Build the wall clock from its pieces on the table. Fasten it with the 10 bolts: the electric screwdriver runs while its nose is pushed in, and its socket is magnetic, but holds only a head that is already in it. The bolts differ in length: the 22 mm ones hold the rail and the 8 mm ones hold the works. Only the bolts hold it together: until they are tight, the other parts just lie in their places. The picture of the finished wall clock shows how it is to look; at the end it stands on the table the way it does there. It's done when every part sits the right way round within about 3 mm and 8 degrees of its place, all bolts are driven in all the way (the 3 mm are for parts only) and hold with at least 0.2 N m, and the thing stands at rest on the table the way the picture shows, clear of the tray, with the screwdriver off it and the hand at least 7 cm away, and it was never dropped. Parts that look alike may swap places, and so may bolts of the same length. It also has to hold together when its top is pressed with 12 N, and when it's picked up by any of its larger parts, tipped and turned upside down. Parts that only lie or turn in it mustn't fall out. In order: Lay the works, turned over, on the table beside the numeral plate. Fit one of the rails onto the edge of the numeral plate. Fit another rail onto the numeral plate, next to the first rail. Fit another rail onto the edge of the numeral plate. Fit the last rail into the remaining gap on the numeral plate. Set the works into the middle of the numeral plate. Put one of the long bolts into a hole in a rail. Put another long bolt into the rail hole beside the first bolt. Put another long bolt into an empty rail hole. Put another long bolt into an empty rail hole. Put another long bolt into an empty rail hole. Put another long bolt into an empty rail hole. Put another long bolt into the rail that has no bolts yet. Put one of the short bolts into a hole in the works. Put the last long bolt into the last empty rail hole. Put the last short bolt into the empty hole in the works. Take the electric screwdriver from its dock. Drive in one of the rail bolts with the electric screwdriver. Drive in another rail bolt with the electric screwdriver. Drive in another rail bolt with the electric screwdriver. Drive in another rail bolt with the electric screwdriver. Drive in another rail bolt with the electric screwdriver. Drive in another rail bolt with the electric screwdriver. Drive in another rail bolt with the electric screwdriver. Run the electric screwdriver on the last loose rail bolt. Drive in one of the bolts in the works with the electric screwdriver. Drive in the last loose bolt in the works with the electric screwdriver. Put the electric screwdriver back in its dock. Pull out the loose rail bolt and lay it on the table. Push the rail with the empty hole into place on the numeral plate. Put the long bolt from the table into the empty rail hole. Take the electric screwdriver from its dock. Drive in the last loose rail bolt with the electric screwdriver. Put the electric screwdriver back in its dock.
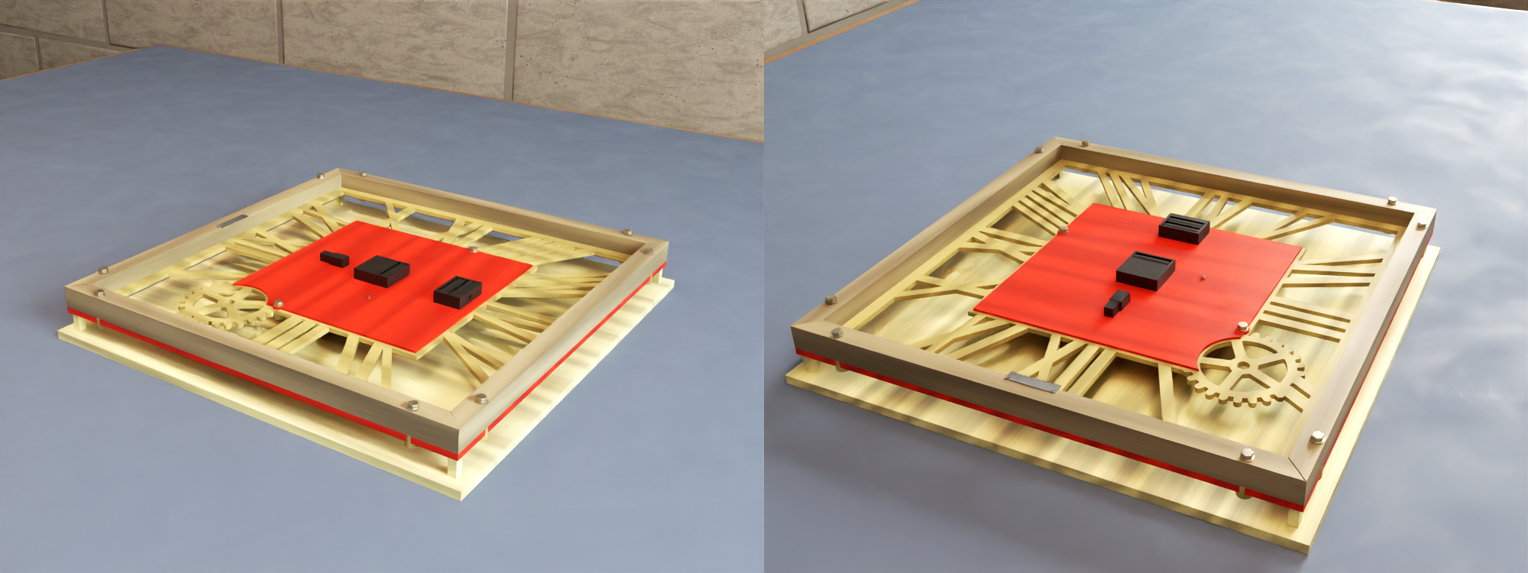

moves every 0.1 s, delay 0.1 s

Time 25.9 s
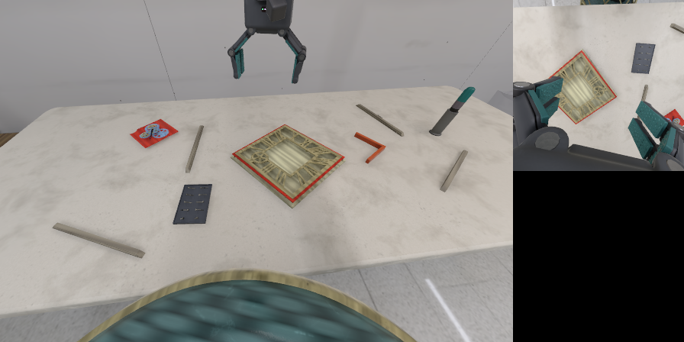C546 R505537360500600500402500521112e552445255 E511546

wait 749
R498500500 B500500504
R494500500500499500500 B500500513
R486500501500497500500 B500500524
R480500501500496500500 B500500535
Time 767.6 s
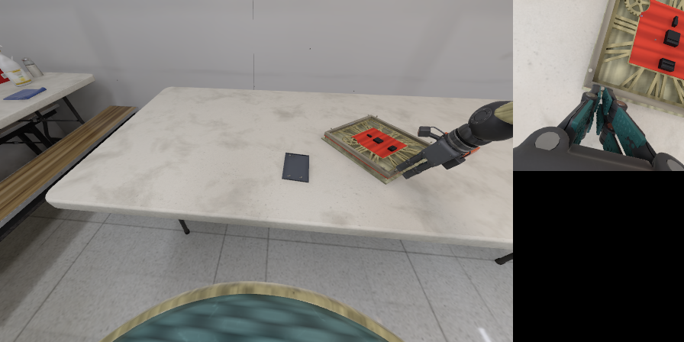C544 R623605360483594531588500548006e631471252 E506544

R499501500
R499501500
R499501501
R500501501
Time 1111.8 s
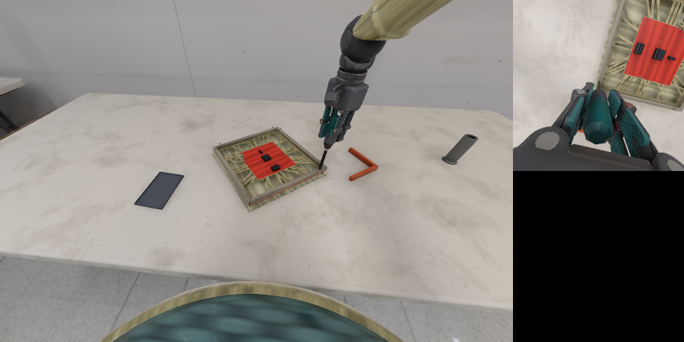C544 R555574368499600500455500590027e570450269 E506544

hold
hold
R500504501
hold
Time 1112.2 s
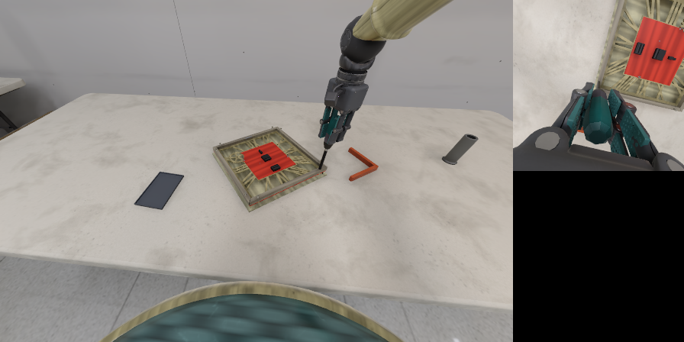C544 R555574368499600500455500590027e570450269 E506544

R500504500
hold
hold
hold
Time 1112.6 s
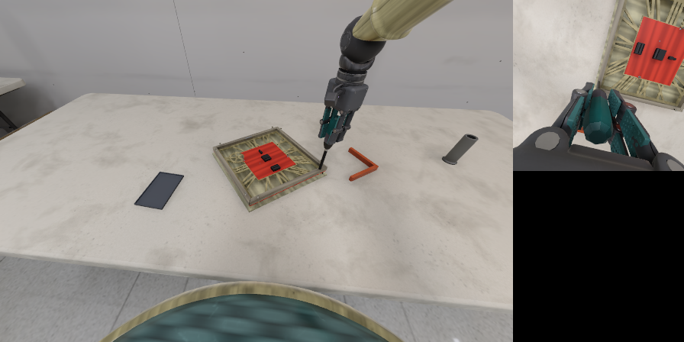C544 R555575368499600500455500590027e570450269 E506544

hold
hold
hold
Re379500501
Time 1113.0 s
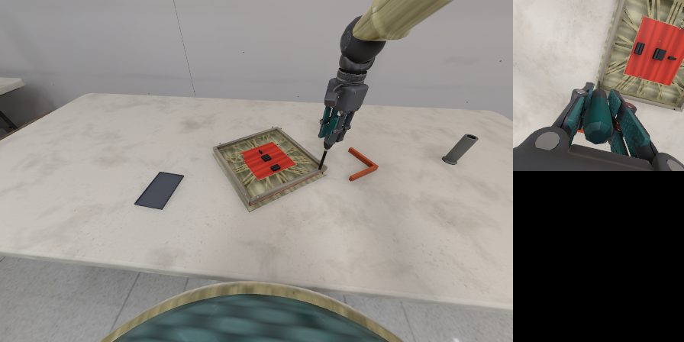C544 R555575368499600500455500590027e570450269 E506544

hold
hold
hold
hold
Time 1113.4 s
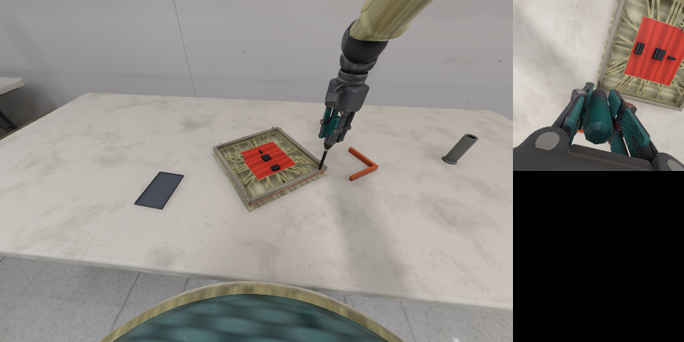C544 R555574368500600500455500590027e540450269 E506544

hold
hold
hold
hold
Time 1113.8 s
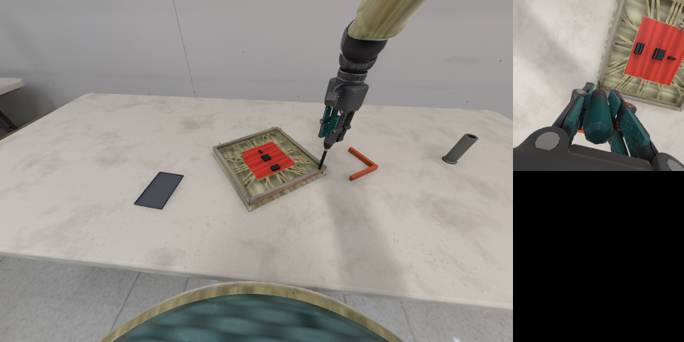C544 R555574368499600500455500589027e540450270 E506544

hold
hold
hold
hold
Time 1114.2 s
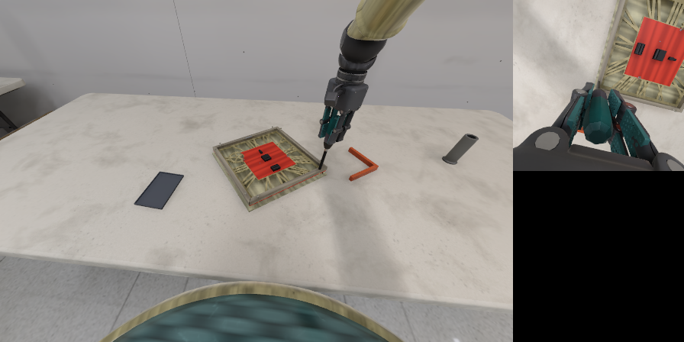C544 R555574368499600500455500589027e540450269 E506544

hold
hold
hold
R500504500
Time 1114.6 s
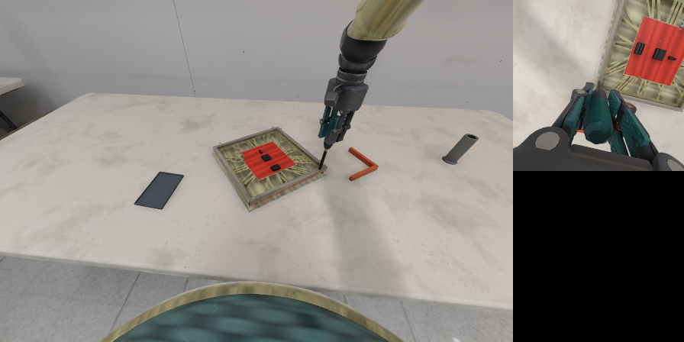C544 R555574368499600500455500589027e540450269 E506544

hold
hold
hold
hold
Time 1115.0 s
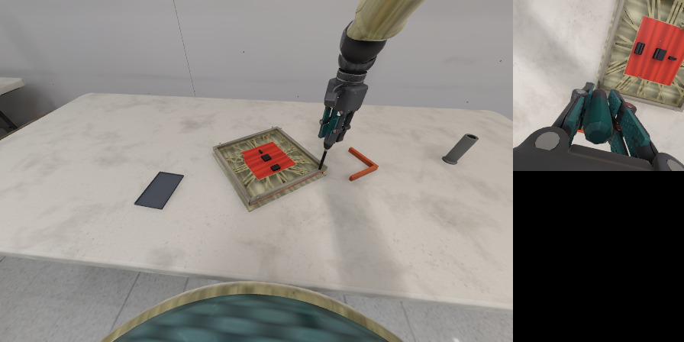C544 R555575368499600500455500589027e540450270 E506544

R500504500
hold
hold
hold
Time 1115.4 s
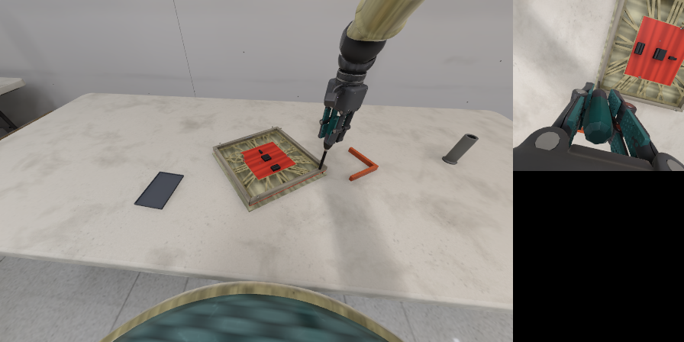C544 R555575368499600500455500589027e540450270 E506544

hold
Re496501502
hold
hold
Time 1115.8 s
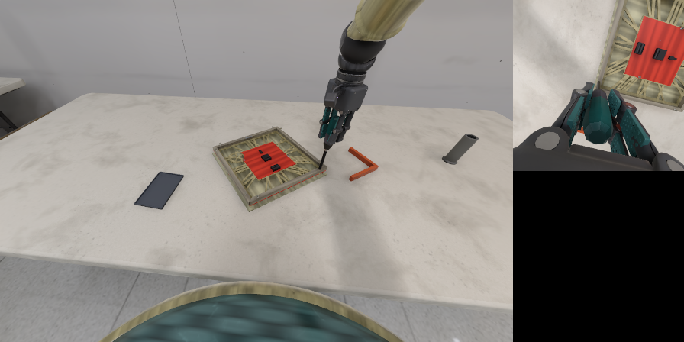C544 R555575368499600500455500589027e539450270 E506544

hold
hold
hold
hold
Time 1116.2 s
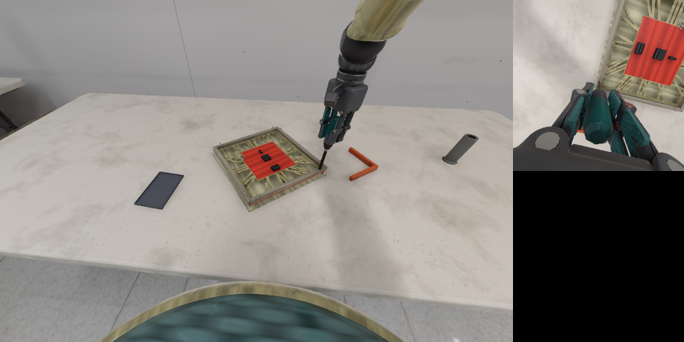C544 R555575368499600500455500590027e539450270 E506544

hold
hold
hold
hold
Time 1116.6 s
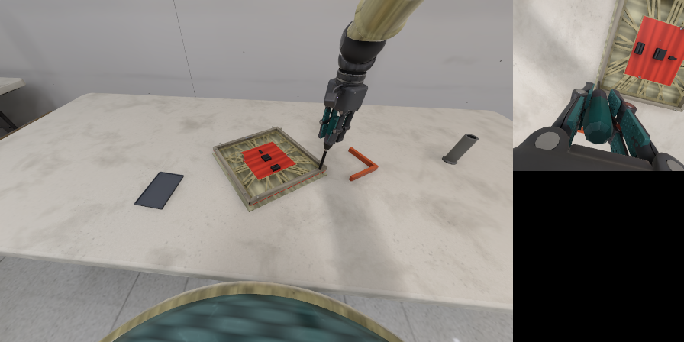C544 R555575368499600500455500590027e539450270 E506544

hold
hold
hold
hold
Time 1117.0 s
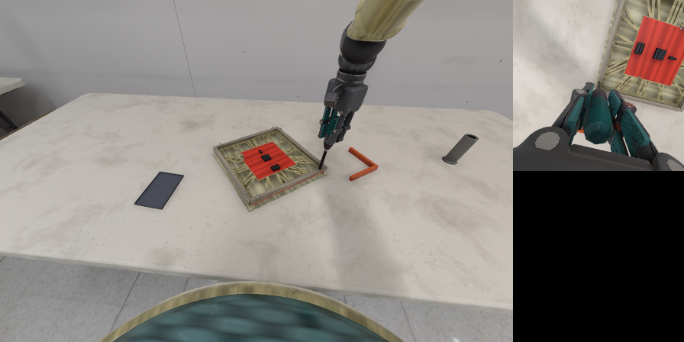C544 R555575368499600500455500590027e539450270 E506544

hold
hold
hold
hold
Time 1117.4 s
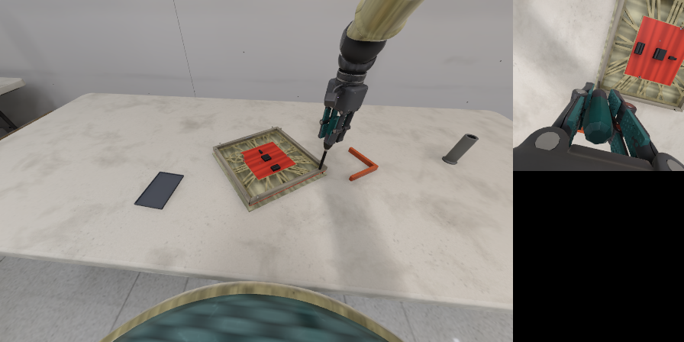C544 R555575368499600500455500590027e539450270 E506544

hold
hold
hold
hold
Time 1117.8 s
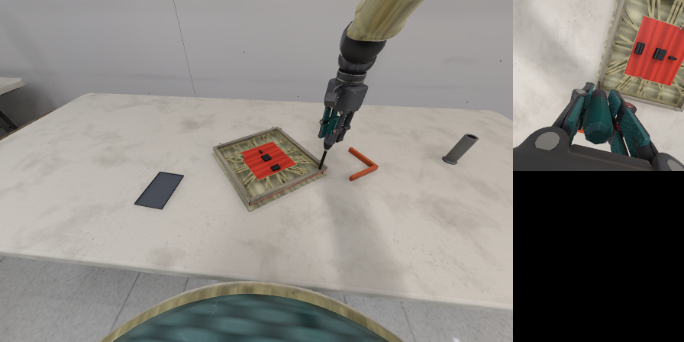C544 R555575368499600500455500590027e539450270 E506544

hold
hold
hold
hold
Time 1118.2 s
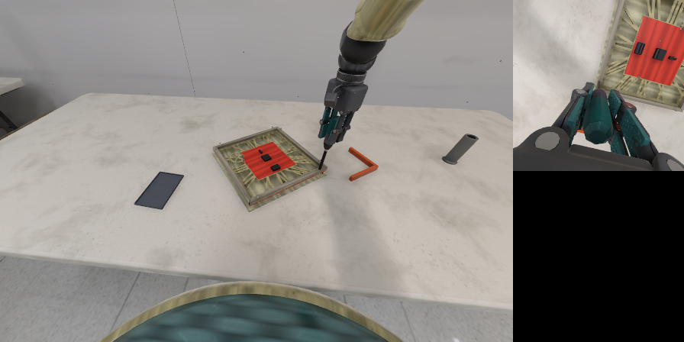C544 R555575368499600500455500590027e539450270 E506544

hold
hold
hold
hold
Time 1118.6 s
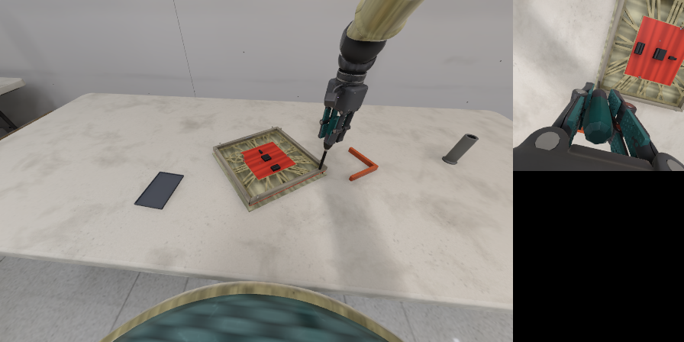C544 R555575368499600500455500590027e539450270 E506544

hold
hold
hold
hold
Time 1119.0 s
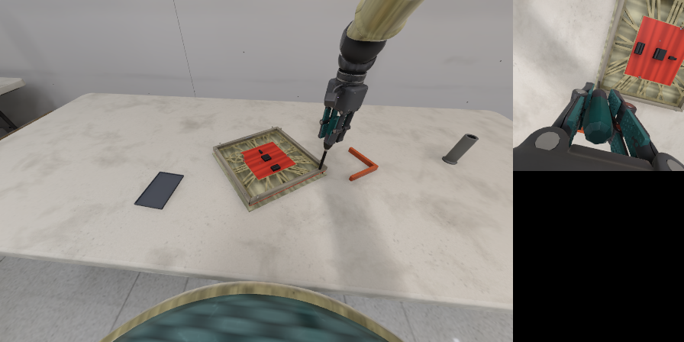C544 R555575368499600500455500590027e539450270 E506544

hold
hold
hold
hold
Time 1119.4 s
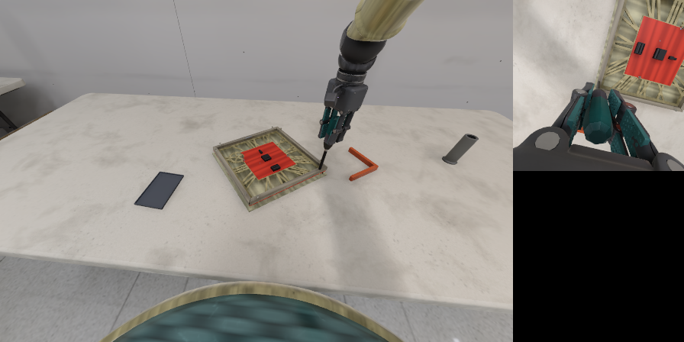C544 R555575368499600500455500590027e539450270 E506544

hold
hold
hold
hold
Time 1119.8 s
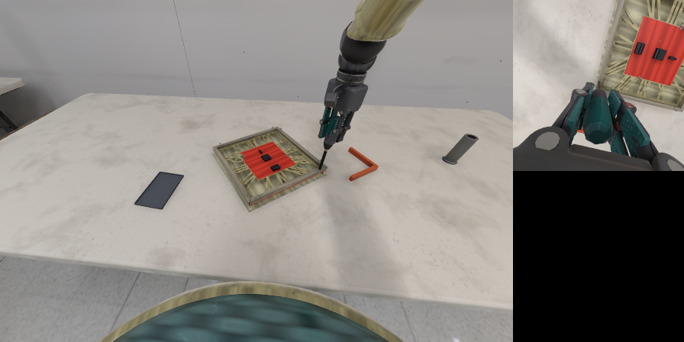C544 R555575368499600500455500590027e539450270 E506544

hold
hold
hold
hold
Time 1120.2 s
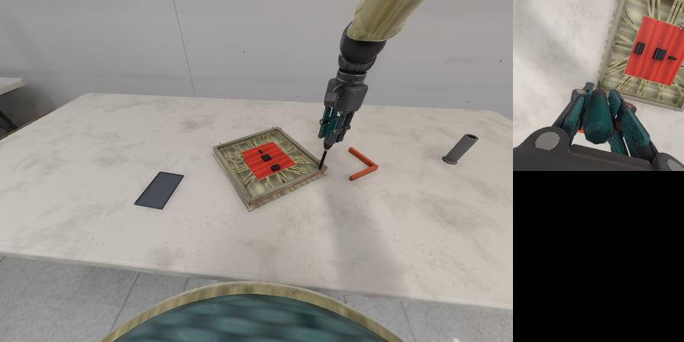C544 R555575368499600500455500590027e539450270 E506544

hold
hold
hold
hold
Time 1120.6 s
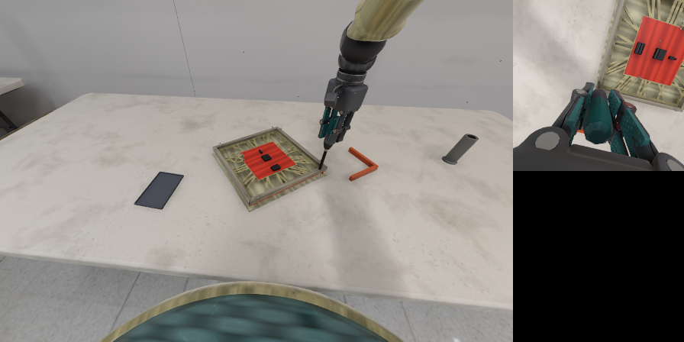C544 R555575368499600500455500590027e539450270 E506544

hold
hold
hold
hold
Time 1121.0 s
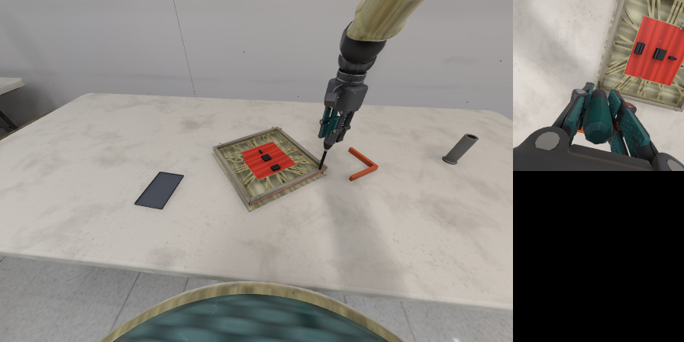C544 R555575368499600500455500590027e539450270 E506544

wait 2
R500498500
R499485500
R496477499
R491478496
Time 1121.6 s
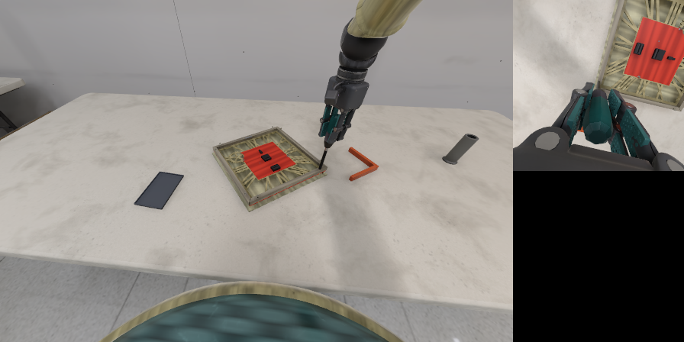C544 R555571368499600500455500590027e538449266 E506544

R487487493e496496487
R485492492e525494488
R480494489e558492488
R475497484e567495490
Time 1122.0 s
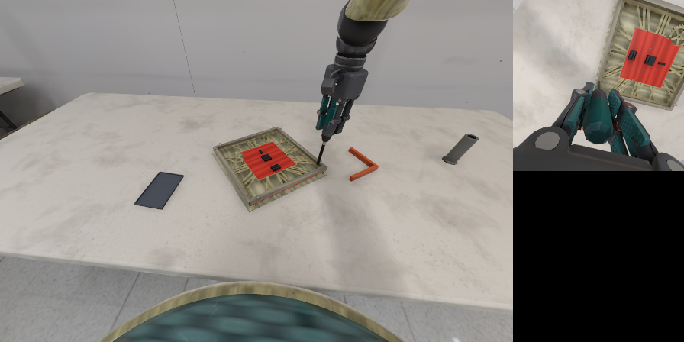C544 R549565365500600500455500590027e548446261 E506544

R469499482e554499493
R462498480e540501495
R459498477e528501497
R458500476e518501498
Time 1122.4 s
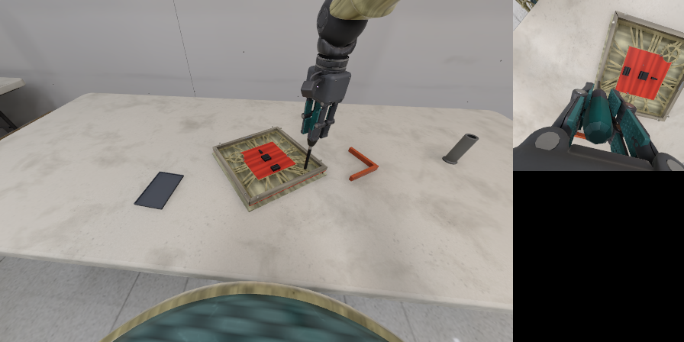C544 R534565357500600500455500590027e565446257 E506544

R457502475e515502501
R456502474e519504506
R457501474e522506512
R460499478e519507515
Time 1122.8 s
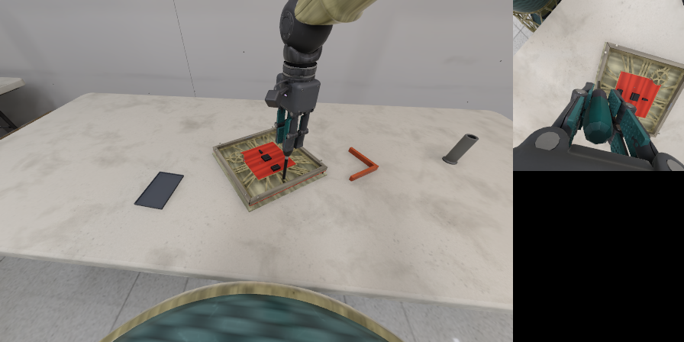C544 R516566346500600500455500590027e572447259 E506544

R466499482e515507517
R477505489e514508520
R489510495e513509520
R496508498
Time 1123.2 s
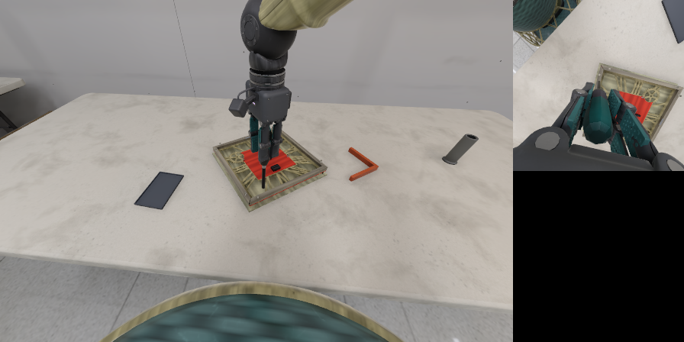C544 R503567340500600500455500590027e577451267 E506544

R499502499
R499499499
hold
hold
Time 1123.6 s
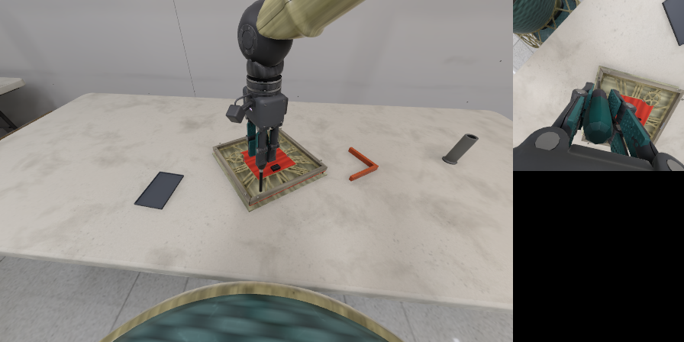C544 R503568340500600500455500590027e578451267 E506544

hold
hold
hold
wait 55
R496503497e503502505
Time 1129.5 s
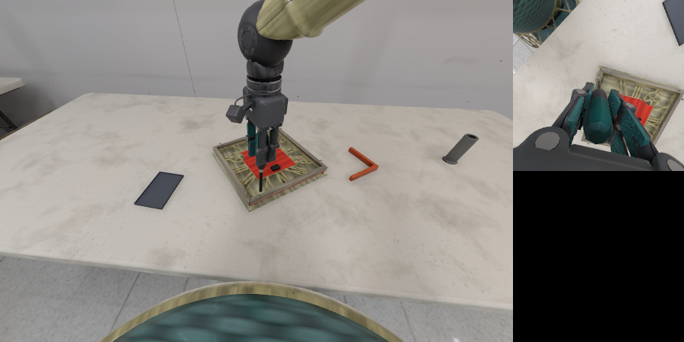C544 R503569340499600500455500590027e578451267 E506544

R493506494e504504509
R495506495e505504509
R497504498e508505509
R499502499e509506510
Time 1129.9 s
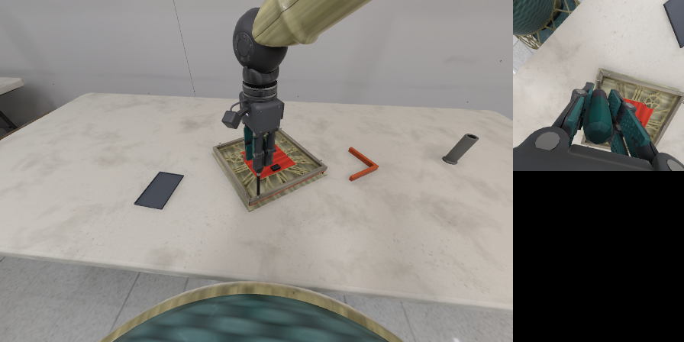C544 R501571338500600500455500590027e580453271 E506544

R500502500e509506509
R499502499e509505509
R500502500e509506509
R500503500
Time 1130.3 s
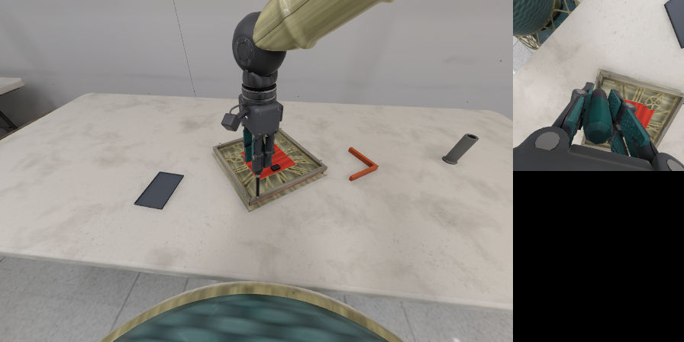C544 R500572338500600500455500589027e584455275 E506544

R500504500
R500504499
R500504500
R500504500
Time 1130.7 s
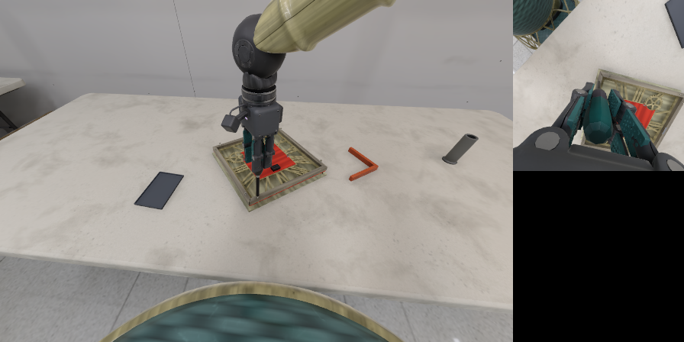C544 R500572338500600500455500590027e584455275 E506544

R499503500
R499503500
hold
R499503501
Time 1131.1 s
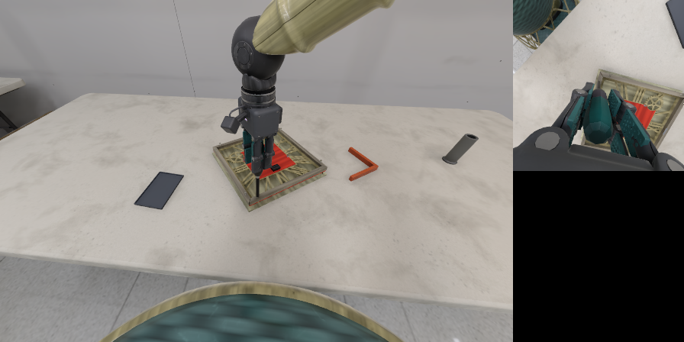C544 R500573338500600500455500590027e583455276 E506544

hold
R499503500
hold
hold
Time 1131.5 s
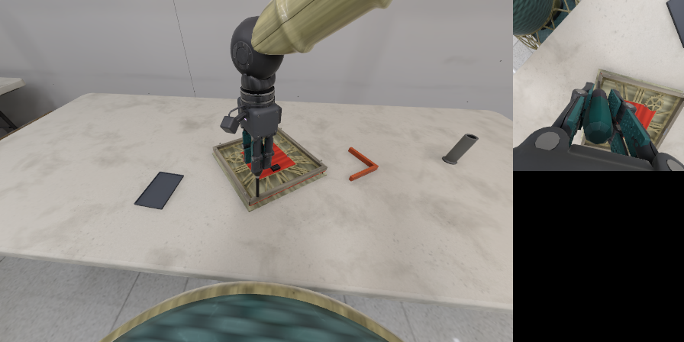C544 R500573338501600500455500590027e582455276 E506544

hold
hold
hold
hold
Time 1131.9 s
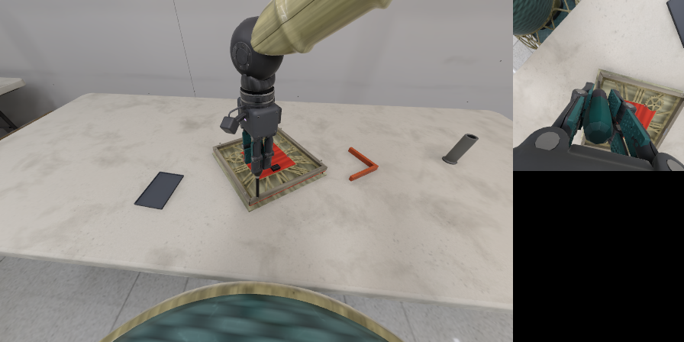C544 R500573338501600500455500590027e583455276 E506544

hold
hold
R500503500
R500504500
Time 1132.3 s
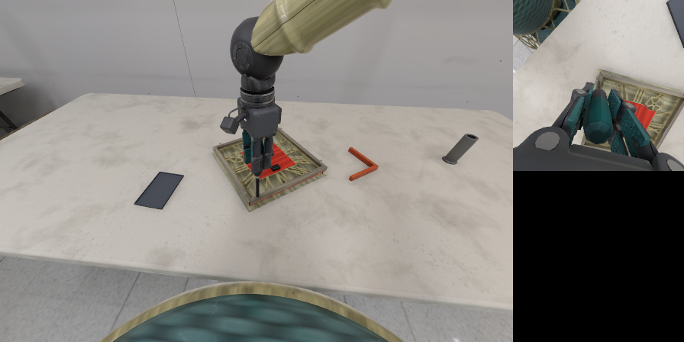C544 R500573338501600500455500590027e583455276 E506544

hold
hold
hold
hold
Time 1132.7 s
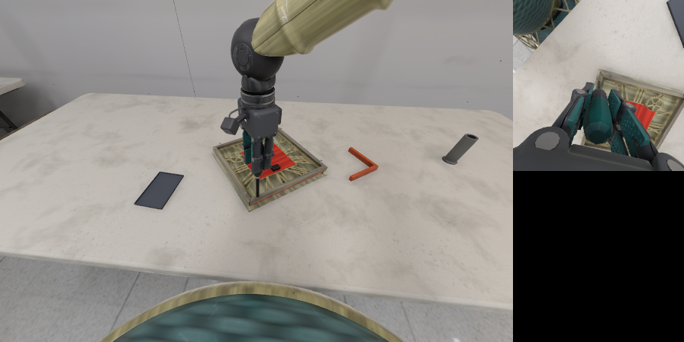C544 R500573338500600500455500590027e583455276 E506544

hold
R499504500
hold
hold
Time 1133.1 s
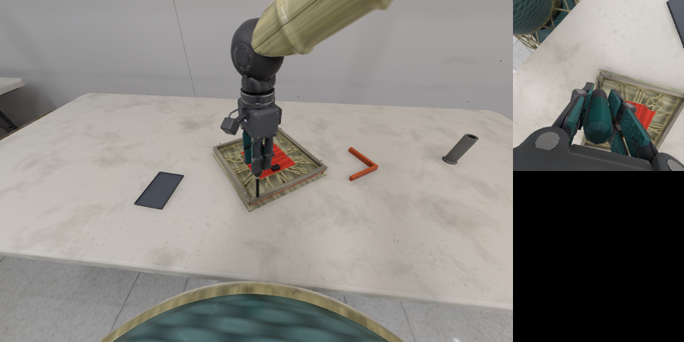C544 R500574338500600500455500590027e582455276 E506544

hold
hold
hold
hold
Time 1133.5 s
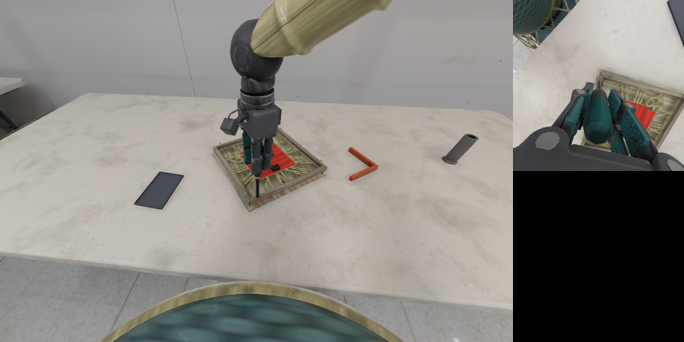C544 R500574338501600500455500590027e582455276 E506544

hold
R500504500
hold
hold
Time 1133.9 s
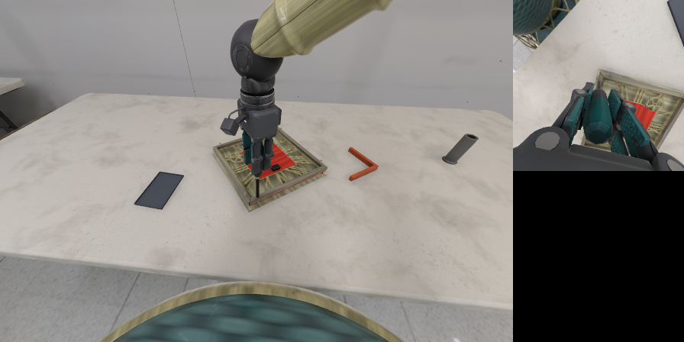C544 R500574338500600500455500590027e582455276 E506544

hold
hold
hold
hold
